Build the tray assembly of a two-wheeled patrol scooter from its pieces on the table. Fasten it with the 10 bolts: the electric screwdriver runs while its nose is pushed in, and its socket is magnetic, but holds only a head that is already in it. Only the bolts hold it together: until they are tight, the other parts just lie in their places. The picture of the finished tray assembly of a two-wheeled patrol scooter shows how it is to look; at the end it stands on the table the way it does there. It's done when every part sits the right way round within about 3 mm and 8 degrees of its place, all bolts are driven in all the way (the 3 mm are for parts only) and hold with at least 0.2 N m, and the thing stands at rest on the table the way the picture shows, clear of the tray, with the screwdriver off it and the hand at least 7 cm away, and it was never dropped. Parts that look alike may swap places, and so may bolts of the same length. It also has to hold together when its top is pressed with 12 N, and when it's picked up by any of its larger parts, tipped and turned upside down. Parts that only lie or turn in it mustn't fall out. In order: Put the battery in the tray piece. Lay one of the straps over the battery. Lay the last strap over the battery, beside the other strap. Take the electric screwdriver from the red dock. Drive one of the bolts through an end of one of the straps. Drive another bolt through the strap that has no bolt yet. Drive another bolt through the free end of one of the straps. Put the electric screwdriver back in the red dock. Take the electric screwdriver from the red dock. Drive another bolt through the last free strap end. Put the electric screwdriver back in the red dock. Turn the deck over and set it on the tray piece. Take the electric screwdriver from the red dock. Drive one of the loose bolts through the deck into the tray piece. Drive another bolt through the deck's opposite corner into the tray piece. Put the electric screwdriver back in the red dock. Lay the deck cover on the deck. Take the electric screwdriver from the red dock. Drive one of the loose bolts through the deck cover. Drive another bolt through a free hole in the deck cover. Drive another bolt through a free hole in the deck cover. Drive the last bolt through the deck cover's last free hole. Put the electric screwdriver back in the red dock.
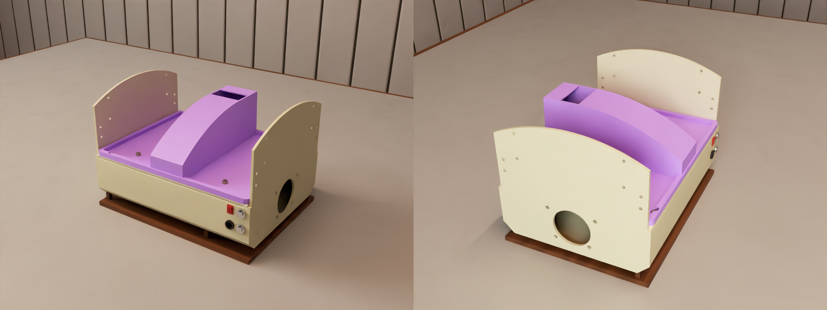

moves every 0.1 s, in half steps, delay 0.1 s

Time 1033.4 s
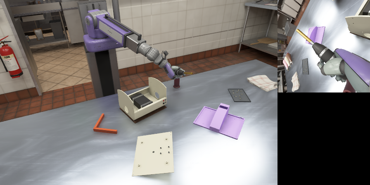C532 R571633519598513513497582443000t537565602i519532576m505529574r492526568l479528564e505599549

R565518518552520474500
R565516512553520476500
R563522504554522478500
R561528494554522479500m501500498
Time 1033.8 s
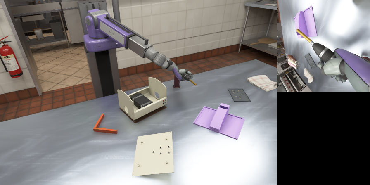C532 R585637521600492499507597477000t537565602i519532576m505528574r492526568l479528564e515607547

R555532488550520481500
R545534485545518483500
R532530487534514488500
R521520488523510494500
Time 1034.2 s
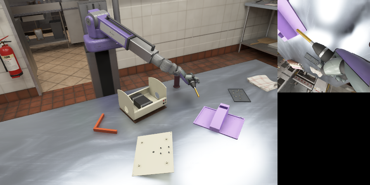C532 R594644518597483482519598507000t537565602i519532576m506529574r492526568l479528564e523616544

R509510495t497508496
R502502499502502499500
hold
R498496501499500503500
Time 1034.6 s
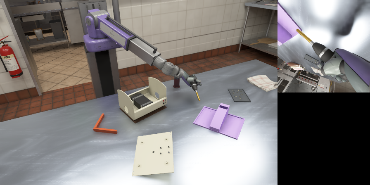C532 R596646517596482479521597511000t537565603i519532576m506529574r492526568l479528564e525618543

Rm500501499
Rr500502488
hold
hold
Rt497508494
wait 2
Rm500500499
B500505500
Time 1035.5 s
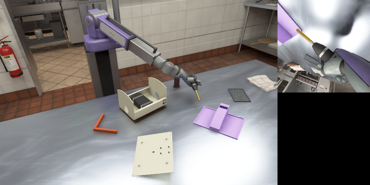C532 R596646517596483479520597511000t536566601i519532576m506529574r492526568l479528564e525617543

B500515500
B500527500
Rt497507496m500499498 B500539500
B500549500
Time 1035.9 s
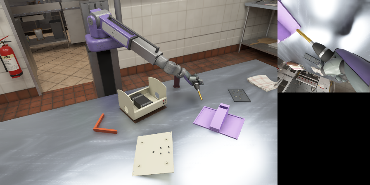C532 R603645519596482479520597511000t536566601i519532576m506529574r492526568l479528564e535617547

B501555499
B501560499
B500563500
B500562500
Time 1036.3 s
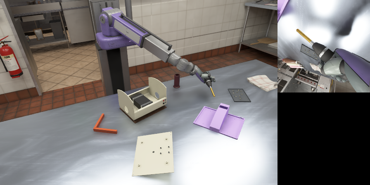C532 R627646527596483479520597511000t536566601i519532576m506529574r492526568l479528564e560617555

Rm500500499 B500560500
B500556500
B500548500
B500538500
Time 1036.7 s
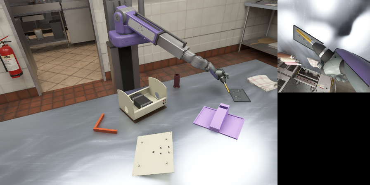C532 R651646536596483479520597511000t536566601i519532576m506529574r492526568l479528564e582617563

B500527499
B500514499
hold
R496496501
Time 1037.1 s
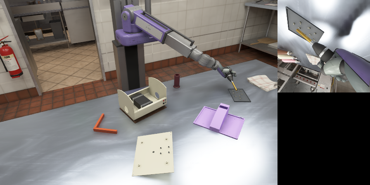C532 R660646539596483479520597511000t536566601i519532576m506529574r492526568l479528564e589617565

hold
hold
Rt498507496
hold
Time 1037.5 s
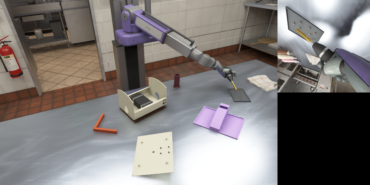C532 R660646539596483479520597511000t536566601i519532576m506529574r492526568l479528564e589617565

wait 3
Rm500501499
Ri501499476
hold
hold
Rl504500495
Rm500500499
R501506502i500499476
R503520503t497507496
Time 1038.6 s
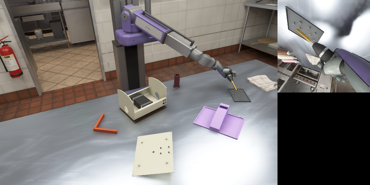C532 R660646539596483479520597511000t537565602i519532576m506529574r492526568l479528564e589618565

R503526503
R501522504l504501495
R499512503m500499499
hold
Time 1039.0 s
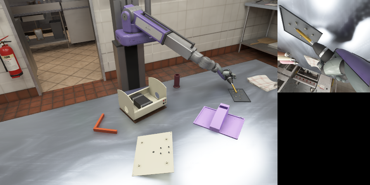C532 R661651539596483479520597511000t537565602i519532576m506529574r492526568l479528564e590622566

R498498501
hold
Rl504502495
hold
hold
hold
hold
hold
Rm500500498
hold
hold
hold
hold
Rm500501499
hold
hold
hold
hold
hold
Rm500500499
Rl504501494
Rr499503487
hold
Rm500499498
hold
Rt497506496r500502487
Rm500500499
hold
Ri500499476
hold
hold
hold
Rt498507497
Rr501502487
hold
hold
hold
Rt497508495
hold
Rr500502487
hold
hold
hold
Rt497508495
hold
hold
hold
hold
Rt498508495
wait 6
Ri501499476r500501487
hold
Rt497508494m500501499
hold
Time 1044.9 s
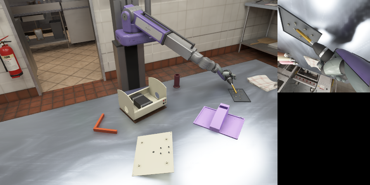C532 R661651539596483479520597511000t537566601i519532576m505529574r492526568l479528564e590622566

R498498501
R502502493499496498500i500499476
R504506486499494496500t497507496
R506508485499494496500
R503508490499496498500m501500499
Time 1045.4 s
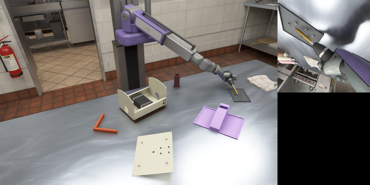C532 R662653537596480482522597511000t537566601i519532576m505529574r492526568l479528564e591625562

R499506492
R499502492500498500500t497507497
R499498492m500499499
R501496491
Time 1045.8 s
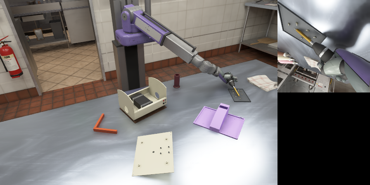C532 R662654536596480483522597512000t537565602i519532576m506529574r492526568l479528564e591626560

R502496487l504501495
R504496480
R504496475
R505496471
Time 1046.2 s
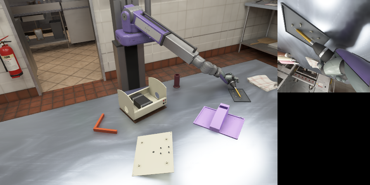C532 R663654532596480483522597512000t537565602i519532576m506529574r492526568l479528564e592627556

R505498471t497508495m499500499
R503498472r500502488
R503496478
R501496485
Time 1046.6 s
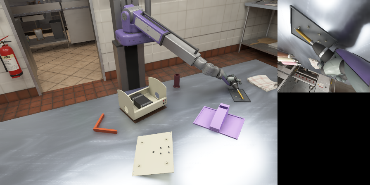C532 R665654526597480483522597512000t537565602i519532576m505529574r492526568l479528564e594627551

Rt498508495
hold
hold
hold
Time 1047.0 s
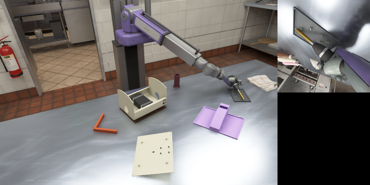C532 R665654525597480483522597512000t537565602i519532576m505529574r492526568l479528564e594627550

Rm501500498
hold
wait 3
R500496500
R499496498
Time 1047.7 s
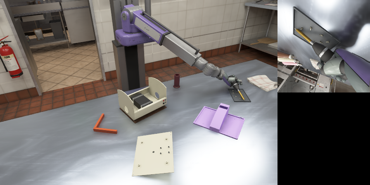C532 R665654525597480483522597512000t537565602i519532576m506529574r492526568l479528564e594627550

R499496496
R498496494
R500496494
R498496494t497508494
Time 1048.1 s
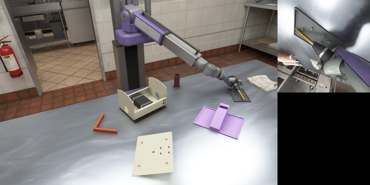C532 R665654524597480483522597512000t537565602i519532576m506529574r492526568l479528564e594627549

R498496501
Rm499501499
hold
hold
Rt497507496m500500499
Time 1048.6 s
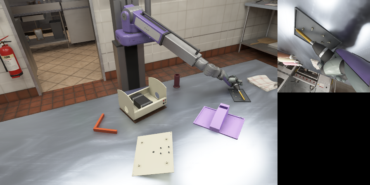C532 R665654524596480483522597512000t536566601i519532576m505529574r492526568l479528564e594627549

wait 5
Rm501499499
R497494505
R499492509
R498492513
R497492516
hold
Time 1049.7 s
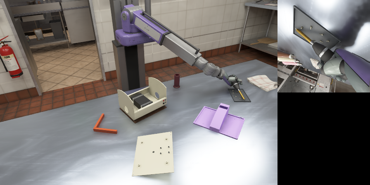C532 R665654526596480483522597512000t536566601i519532576m506529574r492526568l479528564e594626551

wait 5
Rm499500498
hold
hold
hold
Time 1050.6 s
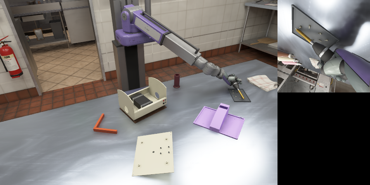C532 R665654527596480483522597512000t536566601i519532576m505529574r492526568l479528564e594626552

hold
Rm500501499
Rt498508496
hold
Rm501500499
hold
hold
hold
hold
Rt497508495
hold
hold
Rm500499499
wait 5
Rm499500498
hold
hold
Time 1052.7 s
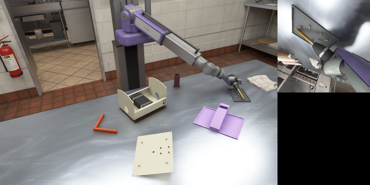C532 R665654527596480483522597512000t537565602i519532576m505529574r492526568l479528564e594626552

hold
hold
Rl504502495
Rm501500499
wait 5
Rl504501494
hold
hold
Rm500501499
hold
Rr500503488
hold
Ri500499476
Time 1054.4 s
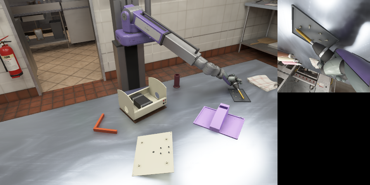C532 R665654527596480483522597512000t537565602i519532576m506529574r492526568l479528564e594626552

Rm500500499
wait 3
Rm500499499r500502487
hold
hold
Rl504500495
hold
hold
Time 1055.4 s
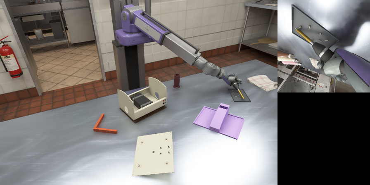C532 R665654527596480483522597512000t537565602i519532576m506529574r492526568l479528564e594626552

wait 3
R496494501
R499490503
R497486503l504501495
R494482502496500501500m499500498
R490482501495498504500
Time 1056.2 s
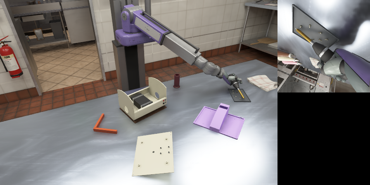C532 R665652527596480483522597512000t537565602i519532576m506529574r492526568l479528564e594625552

R484484503491498505500r500501487
R479490505489496506500
R472494505485494507500l504502495
R470496504484494510500m501500499
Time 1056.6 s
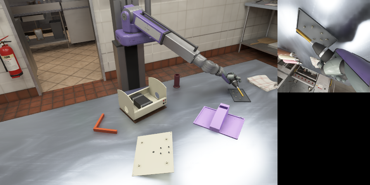C532 R662650527597482486519598506000t537565602i519532576m505529574r492526568l479528564e591622553

R465496503482494510500
R459498503479494512500
R446500502474490515500
R430500499467488520500
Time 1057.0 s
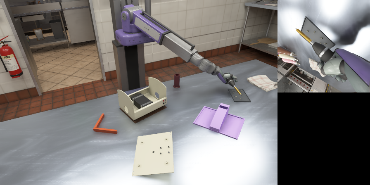C532 R655651528599487493512599494000t537565602i519532576m506529574r492526568l479528564e584620554

R410498495458484525500
R396498491453482529500m500501499
R387496485451482531500
R385492480451482531500l504501494
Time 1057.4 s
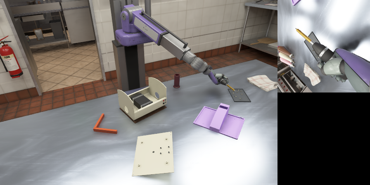C532 R639652528600501504500596470000t537565602i519532576m506529574r492526568l479528564e573616555

R388490475454484533500
R390488470458484531500
R389484466458484531500m500500499
R388478464460486532500
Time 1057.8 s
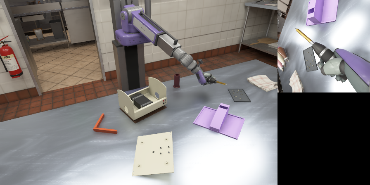C532 R614651522595528512485578439000t537565602i519532576m506529574r492526568l479528564e554608556

R390474463460488532500r500502488
R392470463462488532500
R394468460464488531500m500499499
R395462458465488533500i501499476
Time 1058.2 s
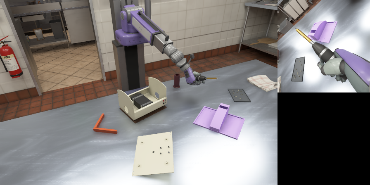C532 R592647515586551511477555419000t537565602i519532576m505529574r492526568l479528564e540600555

R399460456467488532500
R401456458467490532500
R404452459469492532500
R404446461469492534500
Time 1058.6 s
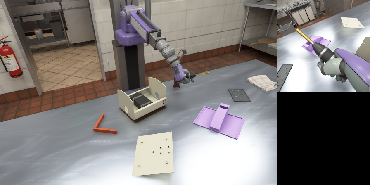C532 R572640507572570503475530408000t537565602i519532576m505529574r492526568l479528564e529592554

R406444460469492534500
R404446461472492535500
R403452463475492538500i500499476
R401458464476492540500
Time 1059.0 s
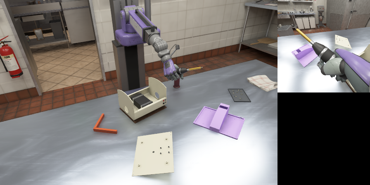C532 R553631499553584492477506403000t537565602i519532576m505529574r492526568l479528564e520583553

R398470467479490543500
R394476468480490547500
R392480469483490550500
R394478468484490552500m500500498
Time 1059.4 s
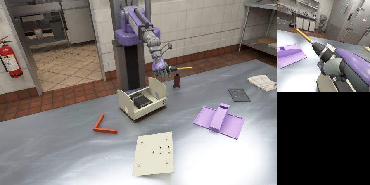C532 R531626492527595483485486402000t537565602i519532576m505529574r492526568l479528564e511579552

R398476467487488555500r501502488
R402472466488486557500
R404468465488486559500t497507495l504501495
R410464465491484560500
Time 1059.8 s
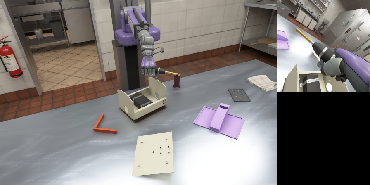C532 R510622485492597475502475403000t537565602i519532575m505529574r492526568l479528564e504576548

R418464464493484561500r500502488
R427464466494484563500t497507496
R436464467497482565500m500501499
R447466467498482564500
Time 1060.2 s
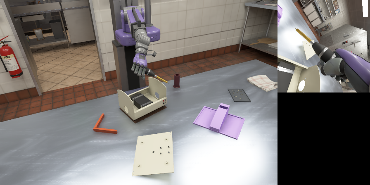C532 R492615478455584468524477406000t536566601i519532575m505529574r492526568l479528564e501575543

R457470466500482563500
R465476465502482561500
R474480467505482558500
R481486468505482553500
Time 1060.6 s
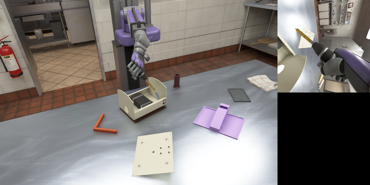C532 R483609471429559462542493410000t536565601i519532575m505529574r492526568l479528564e501576538

R488492472507484546500m501500499
R492498475508488542500
R495500479507490538500m500499499
R498506482507490532500
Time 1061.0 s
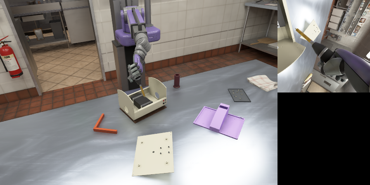C532 R480608465417535457550513415000t536565601i519532575m506529574r492526568l479528564e503580533

R497514486506490525500
R497522491504494518500
R499530496503496509500
R500538500
